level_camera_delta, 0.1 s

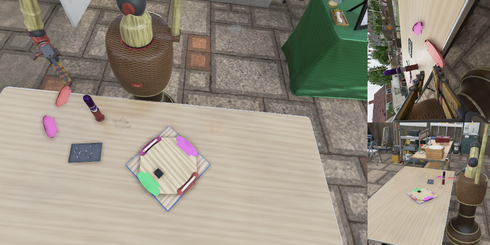R -598 898 699, 51 48 -71, -26 88 41, 24. Base. Camera 959, 7 89 45, 100 -8 0

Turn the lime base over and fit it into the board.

R502505507488514496500
